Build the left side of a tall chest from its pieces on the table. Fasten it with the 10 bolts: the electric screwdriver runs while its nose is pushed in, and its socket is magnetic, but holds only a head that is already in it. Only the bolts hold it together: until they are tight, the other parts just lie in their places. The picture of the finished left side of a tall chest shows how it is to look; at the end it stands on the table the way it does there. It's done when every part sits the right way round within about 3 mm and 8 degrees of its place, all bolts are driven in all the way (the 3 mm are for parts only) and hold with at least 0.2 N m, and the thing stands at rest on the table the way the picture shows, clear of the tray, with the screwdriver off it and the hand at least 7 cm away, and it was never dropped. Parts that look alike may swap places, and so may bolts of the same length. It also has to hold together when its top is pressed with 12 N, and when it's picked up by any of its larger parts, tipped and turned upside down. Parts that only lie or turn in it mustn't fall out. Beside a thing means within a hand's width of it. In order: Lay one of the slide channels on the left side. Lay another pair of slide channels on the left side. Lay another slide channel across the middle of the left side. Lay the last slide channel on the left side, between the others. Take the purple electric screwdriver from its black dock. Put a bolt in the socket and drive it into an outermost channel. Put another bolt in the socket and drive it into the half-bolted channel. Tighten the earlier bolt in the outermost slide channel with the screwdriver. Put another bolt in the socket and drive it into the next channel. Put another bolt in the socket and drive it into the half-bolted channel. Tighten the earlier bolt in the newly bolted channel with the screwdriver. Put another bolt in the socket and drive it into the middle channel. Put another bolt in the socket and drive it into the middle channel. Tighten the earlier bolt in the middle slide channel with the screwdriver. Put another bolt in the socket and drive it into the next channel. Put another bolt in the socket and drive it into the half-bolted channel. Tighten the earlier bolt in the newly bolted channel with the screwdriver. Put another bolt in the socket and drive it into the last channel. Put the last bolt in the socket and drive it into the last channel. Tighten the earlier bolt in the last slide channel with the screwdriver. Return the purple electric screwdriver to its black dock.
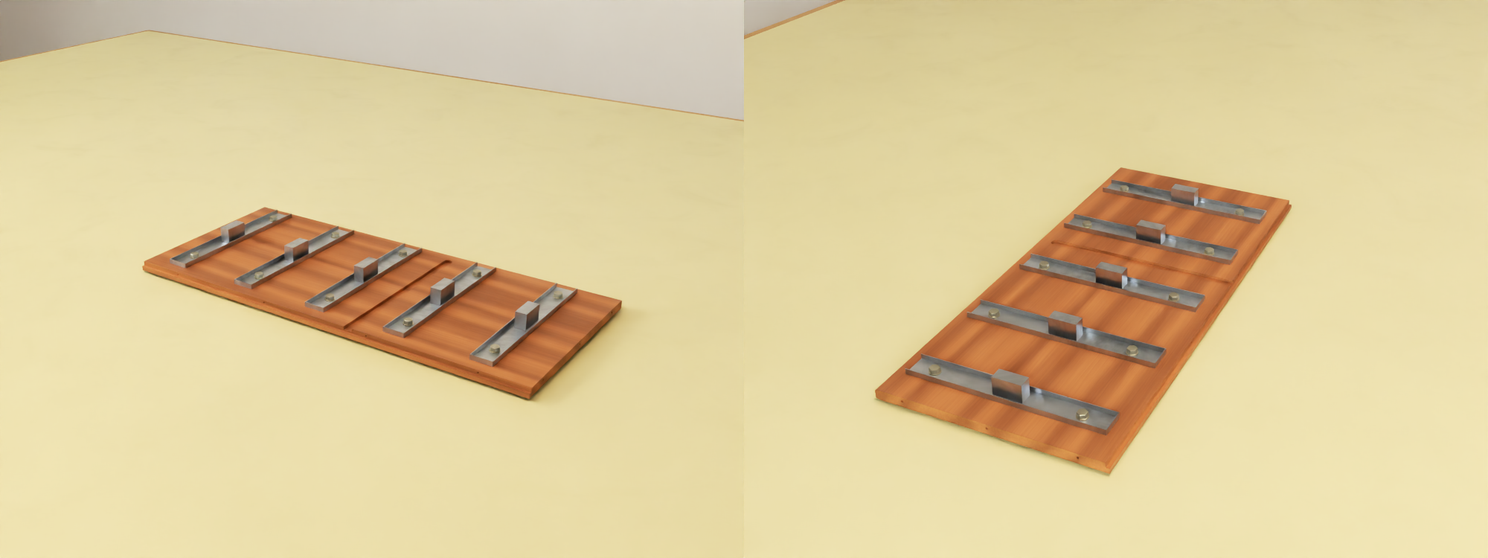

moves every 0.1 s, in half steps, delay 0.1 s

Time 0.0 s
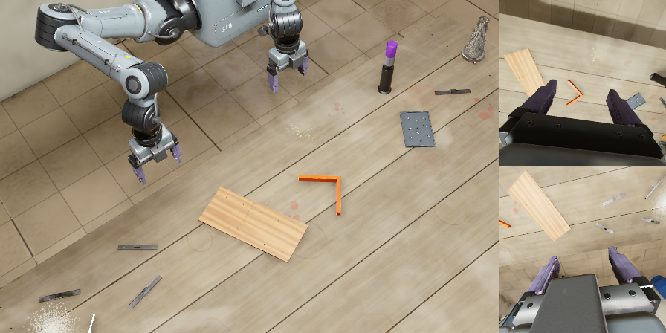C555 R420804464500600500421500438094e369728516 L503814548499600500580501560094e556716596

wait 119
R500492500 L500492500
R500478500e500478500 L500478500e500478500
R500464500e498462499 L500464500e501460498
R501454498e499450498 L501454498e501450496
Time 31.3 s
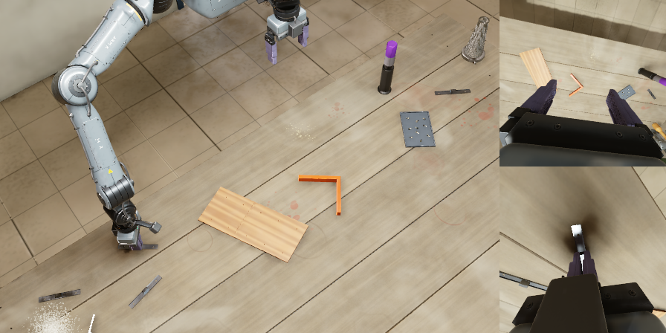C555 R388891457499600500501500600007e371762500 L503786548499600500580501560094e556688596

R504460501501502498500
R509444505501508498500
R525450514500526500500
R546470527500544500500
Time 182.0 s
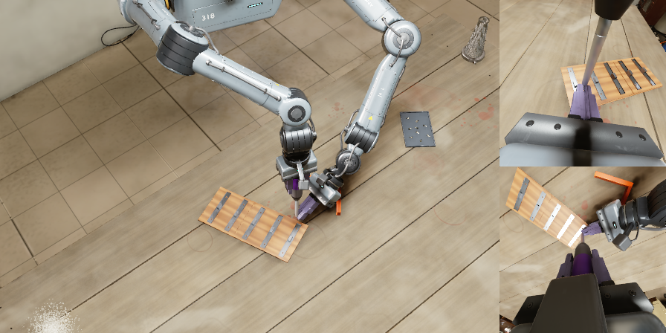C555 R508834469500600500592500539034e445728493 L509875469434555448439501579002e581786556

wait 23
L500500500500500500514
L500500500500500500508
hold
hold
hold
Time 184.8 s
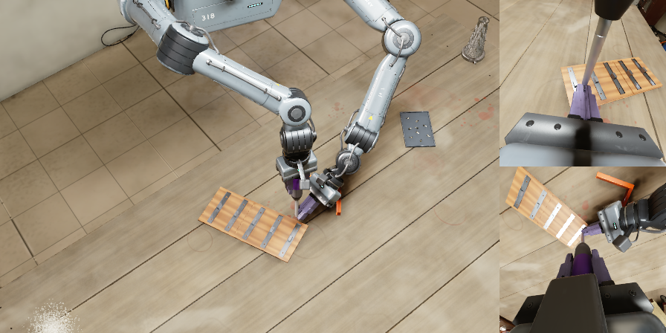C555 R508834469499600500592500538034e445728493 L509875469434555448439501579007e581786556

R500498500500498500500
L503500503
L512498510
L527498521
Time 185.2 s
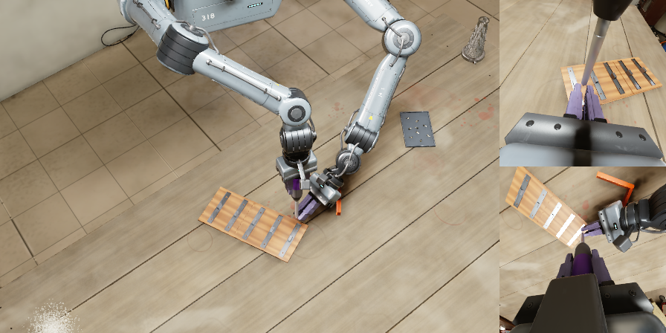C555 R508834469499600500592501539034e445728493 L509875470434555448439501579010e582785557

L548498535503500497500
R502500501500504500500 L560498552506500494500
R502500501500514500500 L570500565512500489500
R500502500500528500500 L573504575517500484500
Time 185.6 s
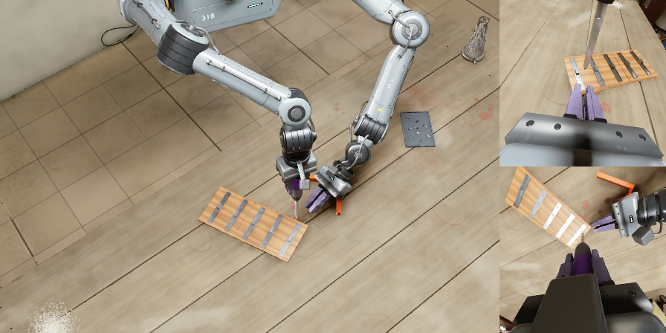C555 R508835469499600500593501537034e445728493 L520875479437559450438501579010e591779565

R500506500500550500500 L573506575518500481500
R500510500500570500500 L575508577519498479500
R500512500500582500500 L575508577518498481500
R500512500500590500500 L575506577520500481500
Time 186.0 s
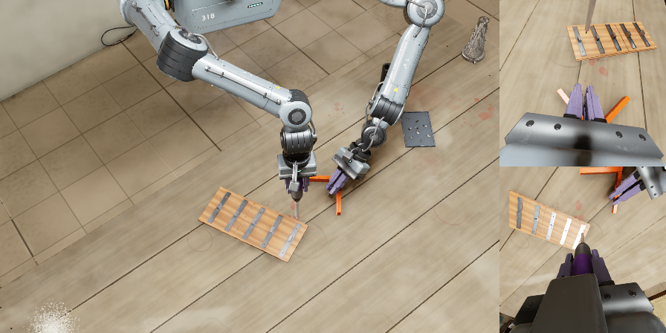C555 R508837469500600500599500485034e444734491 L540876499449576459437499578010e599770576

R500512500500592500500 L573504575520500481500e521460536
R501512498500592500500 L575504575519498479500
R501514498500594500500 L577506578519498479500
R500514500502588501500 L576506580518498481500
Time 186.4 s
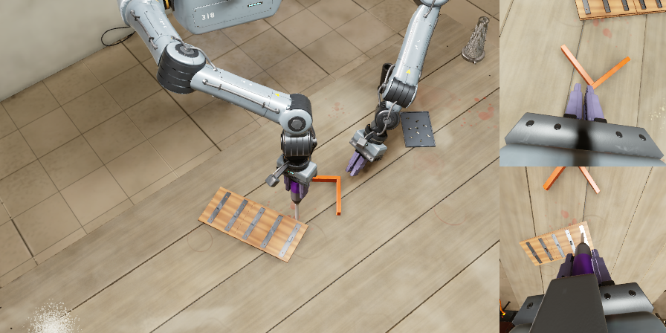C555 R508840468500600500571500430034e443742489 L555877513460587469436498577010e604762585

R500512500500576500500 L577504578518498481500
R500516500500562500500 L575504575519498479500
R500528500500546500500 L575504575519498479500
R500534500500530500500 L575504577519498479500
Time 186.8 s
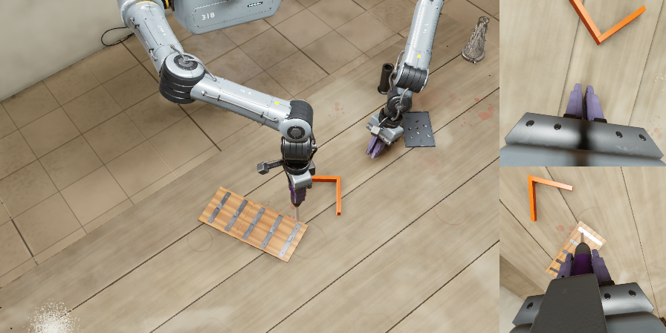C555 R508845468500600500520500402034e442749489 L574878533477596483434498575010e606758595

R501532502500514500500 L577502578519498479500
R501522498 L575500577518498481500
R501508498 L575500577519498479500
L577502576517498478500
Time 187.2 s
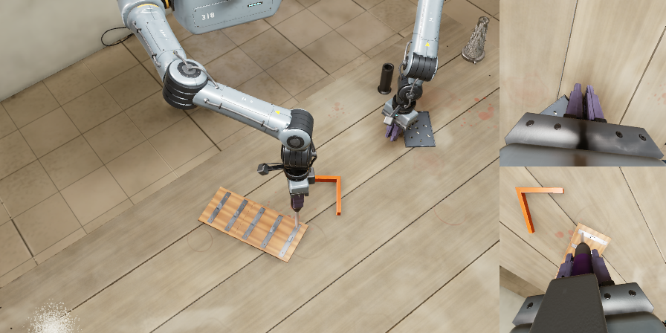C555 R508850468500600500514500401034e443753490 L589878548491599495433498574010e607755603

L577502576517496478500
R500498500 L573502575517496478500
L565504568516498482500
L555512559513500485500
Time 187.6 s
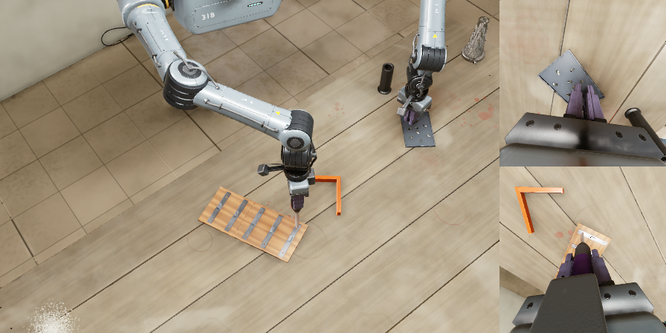C555 R508850468500600500514500401034e443753490 L606879565507599507431500572010e606754609

L540528539510500488500
L524538524507498492500
L510534507
L501524502
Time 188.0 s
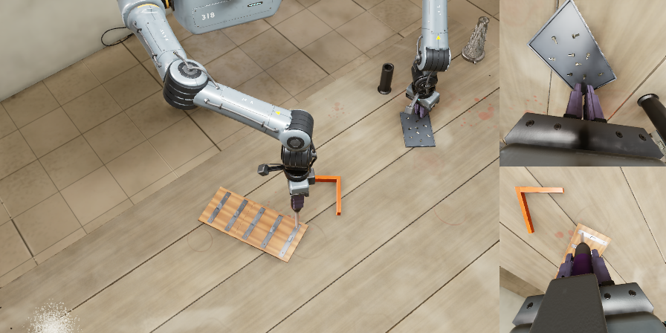C555 R508850468500600500514500401034e443753490 L614886573515598514430500572010e606757606

L500512500
hold
hold
hold
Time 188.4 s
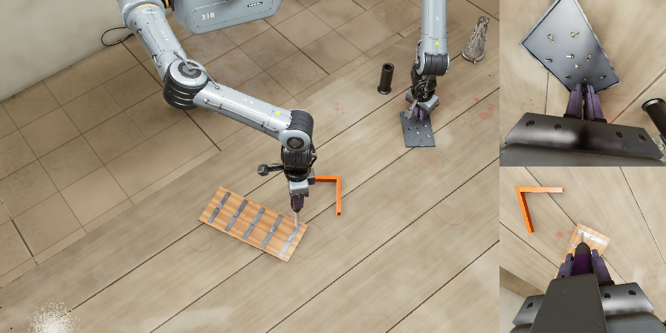C555 R508850468500600500514500401034e443753490 L614888573515598514430500572010e606758605

hold
hold
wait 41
R500500500 L500502500
R500504500 L500504500
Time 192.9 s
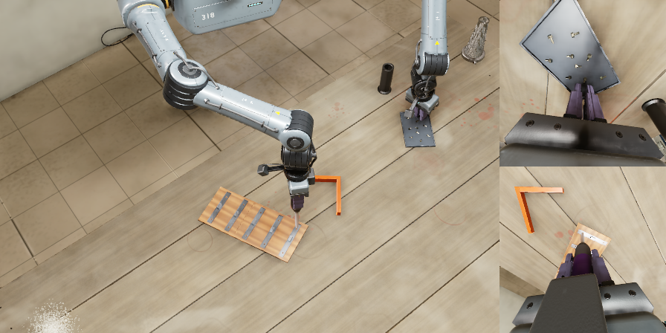C555 R508850468500600500514500401034e443753490 L614888573515598514430501572010e606758605

R500506500 L500506500500502500500
R500504500 L500510500
L500510500
R498498499 L500508500
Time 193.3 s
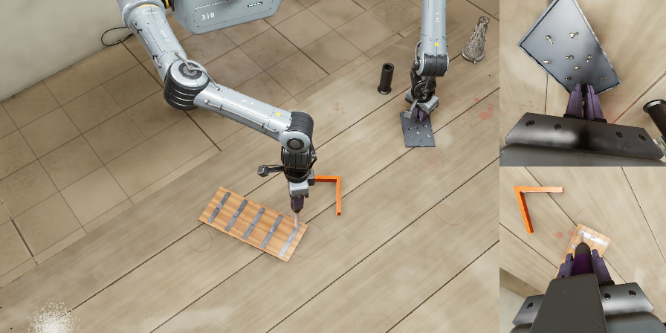C555 R508852468500600500514500401034e443754490 L614889573515598514431500572010e606759604

R498498499
R501498498
hold
R502500499
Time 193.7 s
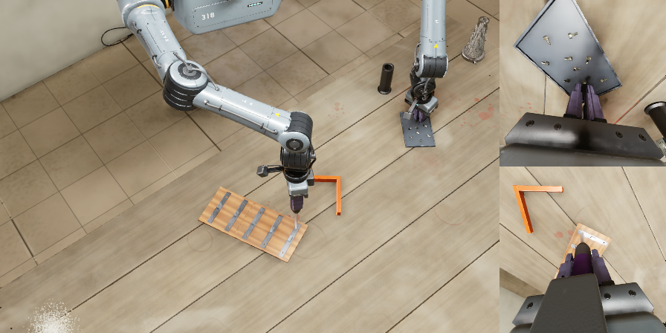C555 R507852468500600500514500401034e443754490 L614890573515598514431500572010e606759603

hold
R500500500
hold
hold
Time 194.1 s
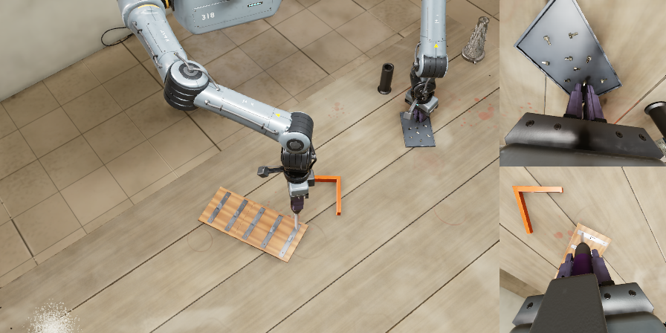C555 R508852468500600500514500401034e443754490 L614890573515598514431501572010e606759603

hold
hold
hold
hold
R500498500
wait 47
R500500500 L500502500500502500500
L500506500
R501500498 L502506501
R501500498 L502504501
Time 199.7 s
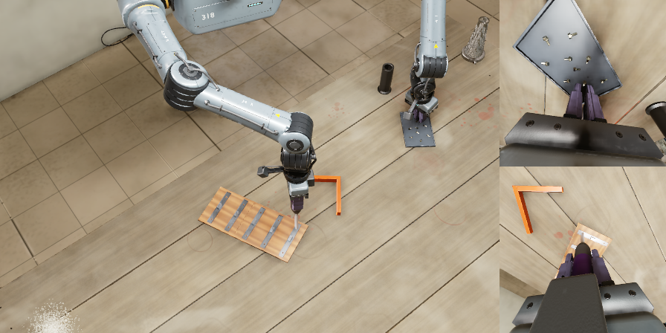C555 R507852468500600500514500401034e443754490 L614891573515598514432500573010e606759603

hold
R502500501
hold
R501500502
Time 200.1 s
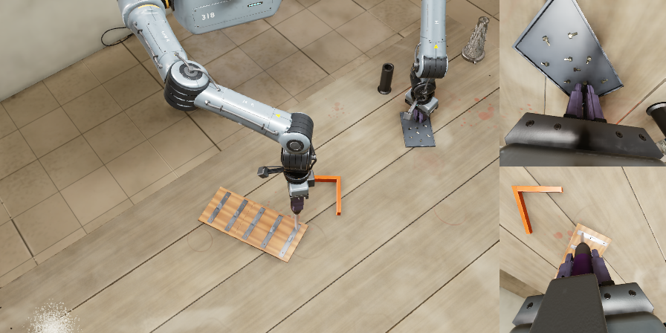C555 R508853468500600501514501401034e444755490 L614891573515598513432501573009e606759603

R499498502
hold
R498500499
R499500498
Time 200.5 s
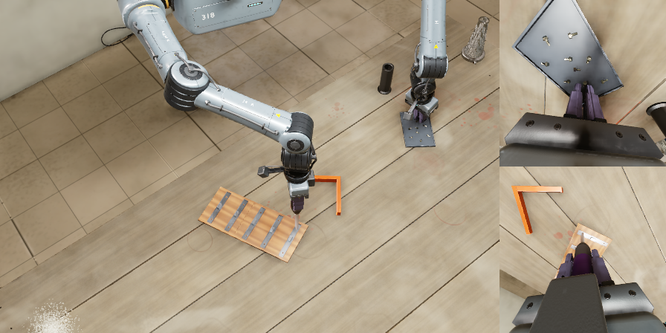C555 R508853468500600500514500401034e443754490 L614891573515598513432501573009e606759603

hold
R500500500
R501502502500500500500 L500502500500500500490
hold
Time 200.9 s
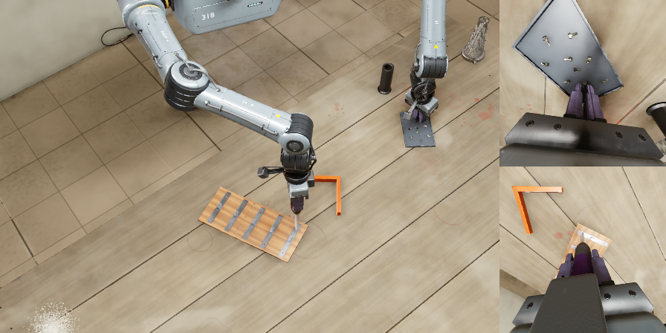C555 R508853468500600501514501401034e444755490 L614891573515598513432501573009e606759603

hold
R500502500
hold
hold
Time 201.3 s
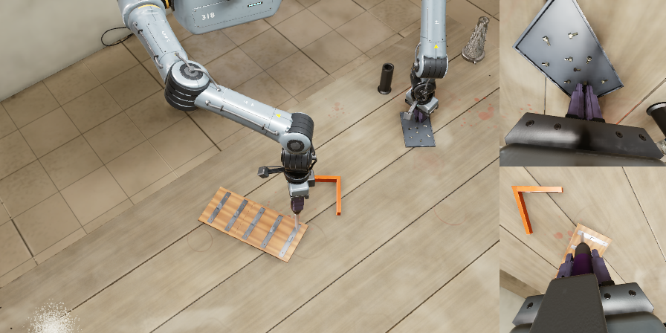C555 R508853468500600501514501401034e444755490 L614891573515598513432501573002e606759603

hold
hold
hold
hold
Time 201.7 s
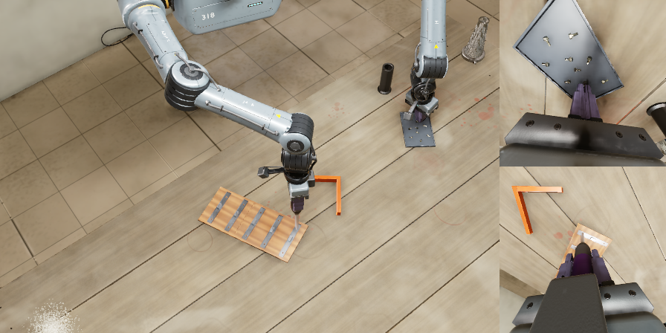C555 R508853468500600501514501401034e444755490 L614891573515598513432501573001e606759603

hold
hold
L499502502
hold
hold
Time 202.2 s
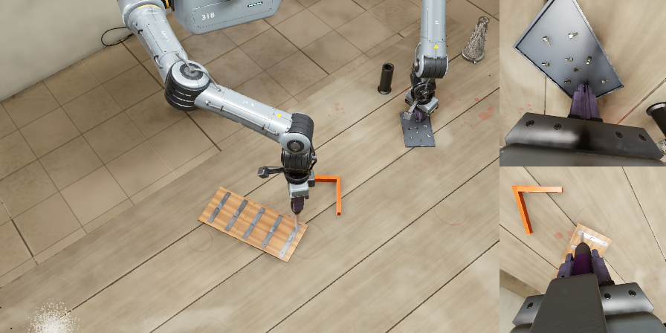C555 R508853468500600501514501401034e444755490 L614891573515598513432501573002e606759603

hold
hold
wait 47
L499498502
L499488502
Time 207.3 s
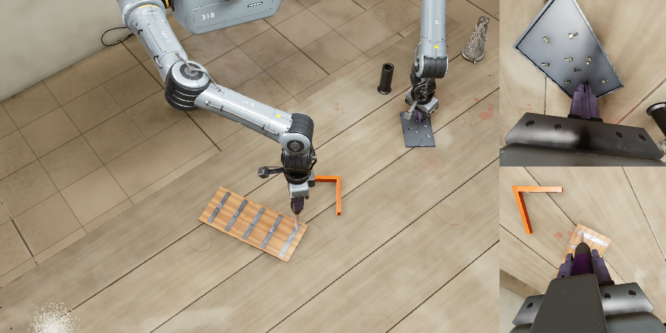C555 R508853468500600501514501401034e444755490 L614891573515598513432501573002e606759603

R499504502e500496500 L498472499
R499506502 L495454496498498499500e502482536
R501508502 L483446488494496498500
L464460474490492499500
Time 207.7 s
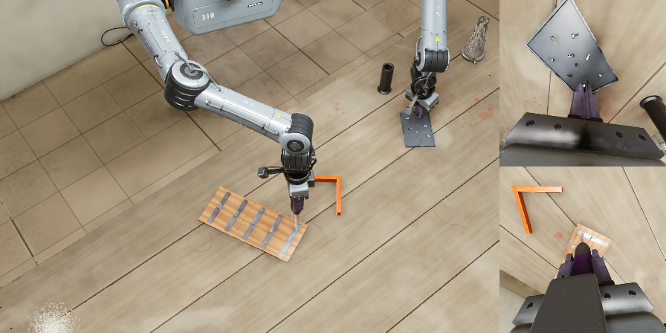C555 R508853468500600500514500401034e444755490 L612882572515598511431503572002e606756610

L444478458485488500500
R500506500 L425492444480486498500
L416498439475484499500
R499506502 L415502436475484501500
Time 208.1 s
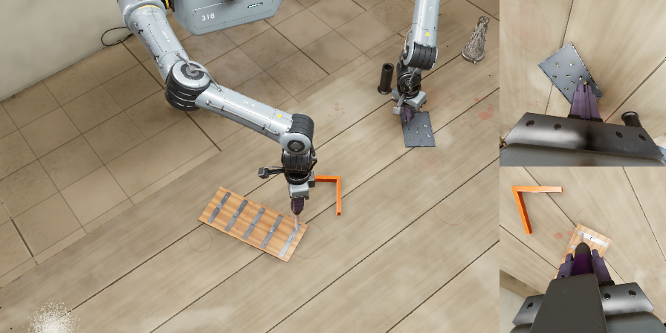C555 R508853468499600501514501401034e444755491 L597879560516599498423513563002e606756610

L416502439475484501500
R499506502 L414502438475484501500
L414502438476484503500e497520453
L414502438476484503500
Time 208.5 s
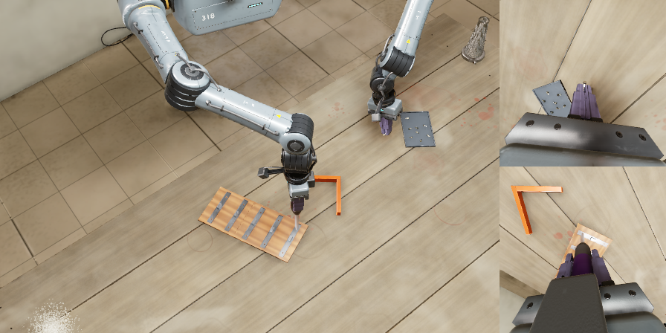C555 R508853468500600500514500401034e444755490 L577879547516597482416523549002e606760601

L416500439476484503500
L414500440475484505500
L414500438475484505500
L413500436475484507500
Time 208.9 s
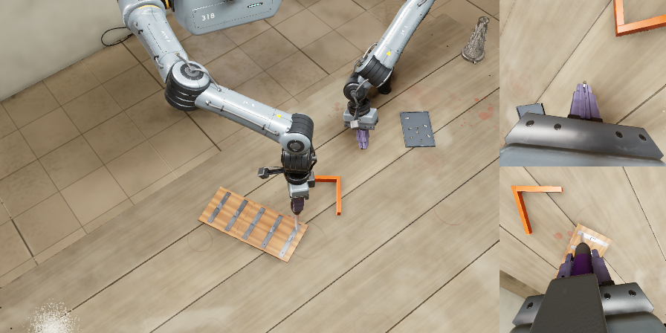C555 R508853468500600500514500401034e444755490 L558879533516593466410528533002e603768589

L413500436475484507500e474540442
L415498436475486507500
L416498439474486509500
R499504502 L416498439476486509500
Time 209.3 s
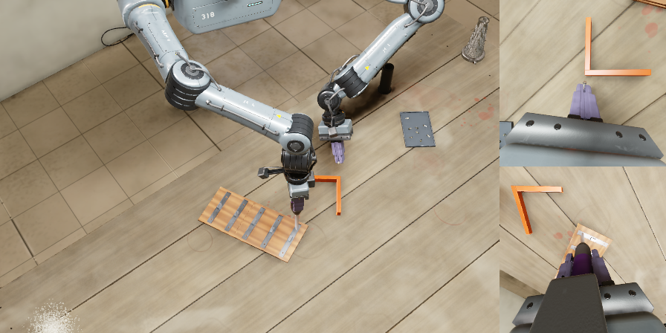C555 R508853468500600500514501401034e444754491 L536879517515585449405526515002e596778577

R499502502 L414496438476488509500
R500500500 L413496436474488511500
L415498436474488511500
R499500502 L417498437476488511500
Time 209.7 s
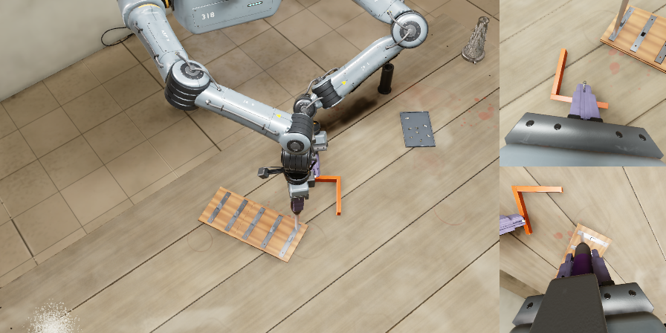C555 R508853468500600501514501401034e444754491 L517878503514575435402519501002e584787561

L416496439475488513500
L416498441475490513500
L417498443478490512500
L429498451482492511500
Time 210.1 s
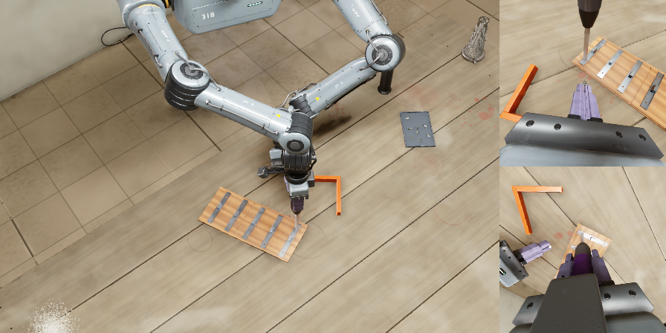C555 R508853468500600500514500401034e444754490 L498878490513564424401508490002e566791546

L443502460484494510500
L460512465488496507500
L472522468492498506500
L487532473
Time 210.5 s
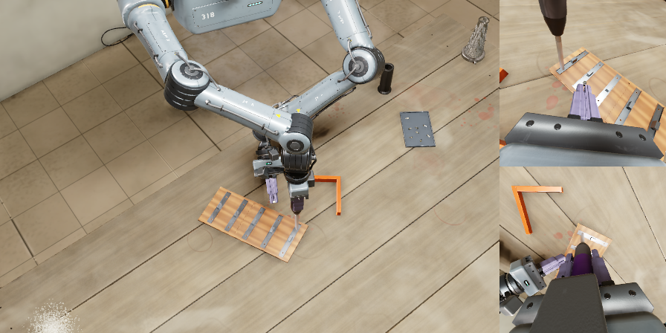C555 R508853468500600500514500401034e444754490 L490881482512558420401502487002e554795542

L496534478499500502500
L501526484
L500516492500500500500
L501512496
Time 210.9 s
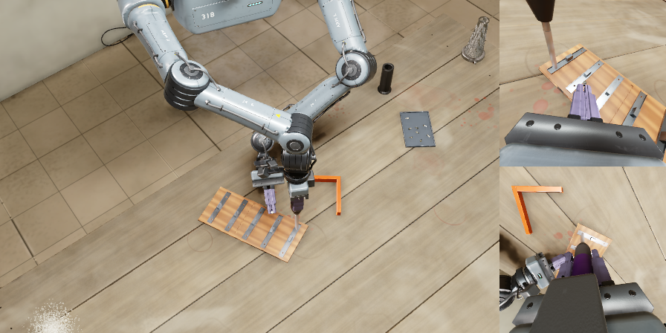C555 R508853468500600500514500401034e444754490 L490886479512558419401501486002e550799544

L502510499
L502508499
L500506500
L500504500
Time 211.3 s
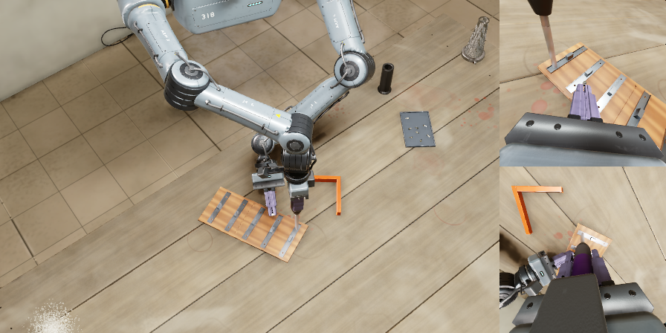C555 R508853468500600500514500401034e444754490 L490887479512558419401501486002e550800544

hold
hold
hold
R500502500
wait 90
R499500502500494500500
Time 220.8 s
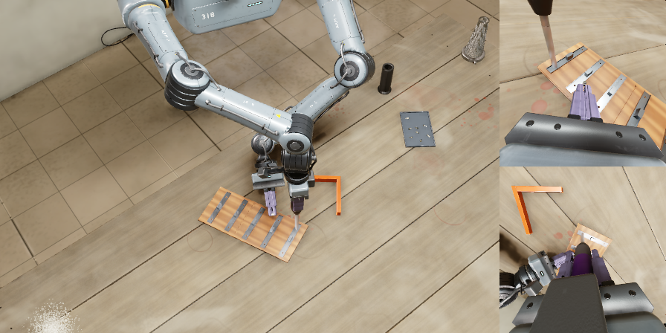C555 R508853468500600501514501401034e444754490 L490887479512558419401501486002e550800544

R499496502500492500500
R500486500
R500472500
R500454500
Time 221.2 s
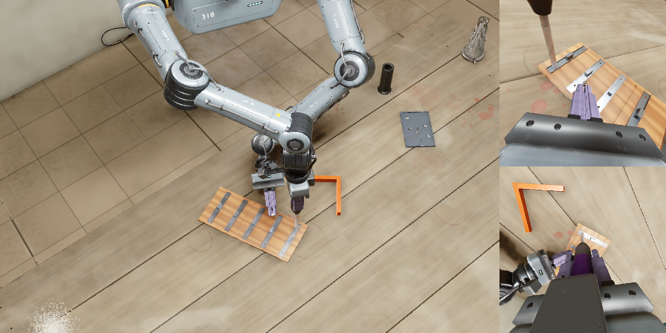C555 R508851468500600500518500402034e443752490 L490887479512558419401501486002e550800544

R500446500e490460493 L500502500
R500436500500504500500e494446494 L500492500e506494494
R499436502500506500500 L507482498498500499500
R501450498500504500500e496458499 L522472488494500500500
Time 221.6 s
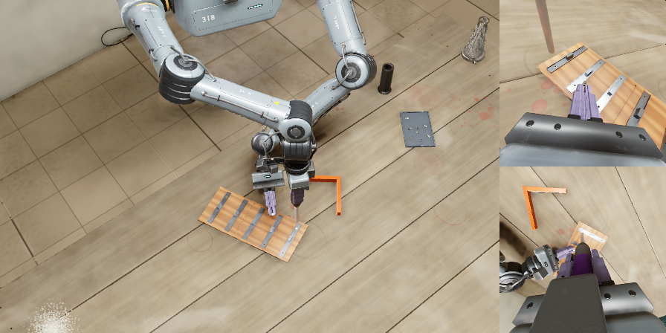C555 R508838469500600500516500401034e441742489 L490886479512558419401501487002e551798542

R498474499 L541472487492500500500
R502486501 L558474482486500498500
R501496498500502500500 L564484476484500497500e523484494
Re500496500 L553486476488500498500e523500507
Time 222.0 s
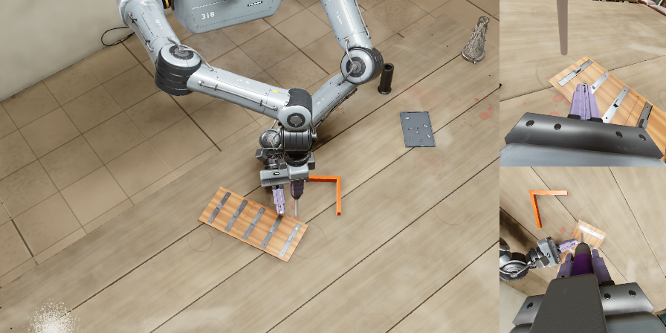C555 R507833468500600500514500401034e441740489 L502880474512549414401501486002e556792540

L537488480490500497500e517504512
R500498500 L523490480
L509494484e508504509
L505494491
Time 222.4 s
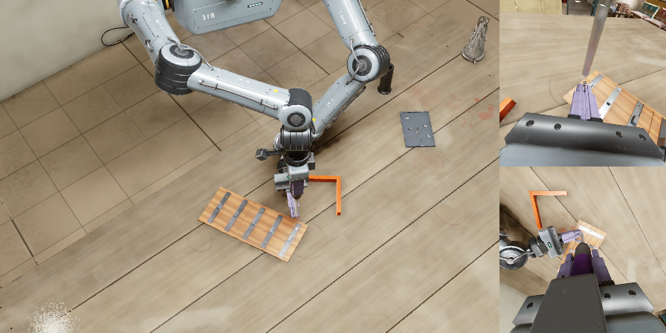C555 R507834468500600501514501401034e441739489 L507878471513546412401502486002e559793543

hold
hold
hold
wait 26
L498496499
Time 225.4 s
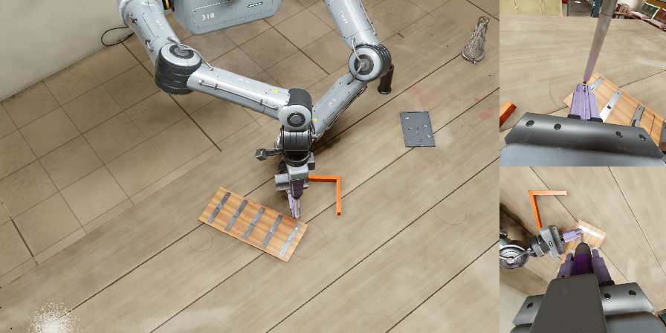C555 R507834468500600501514501401034e441739489 L508877470513546412401502486002e560793543

L498494499e504508507
L500492500
L499494502e505508510
L500494500
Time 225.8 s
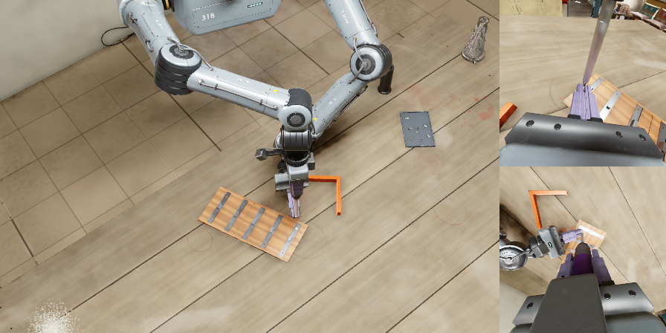C555 R507834468500600501514501401034e441739489 L508876470513546412401502486002e561794544

L500496500e503508511
L501496498
L502496501e503508509
hold
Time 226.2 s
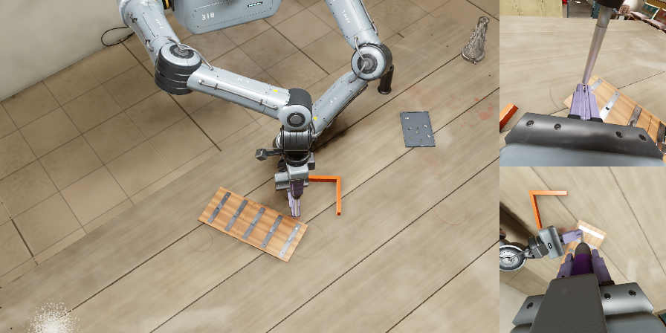C555 R508833468500600501514501401034e441739489 L508875470513546412401502486002e562795547

hold
hold
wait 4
R500500500500498500500
R500500500500470500500
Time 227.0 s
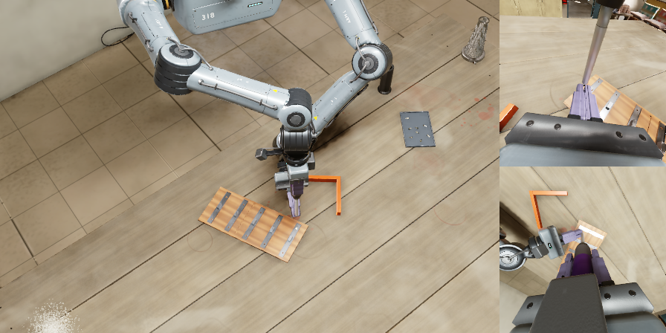C555 R507833468500600501514501401034e441739489 L508875470513546412401502486002e562796547

R500500500498432499500
R500500500498412499500
R500500500500406500500e510472509 L498496499498500499500
R500500500500406500500
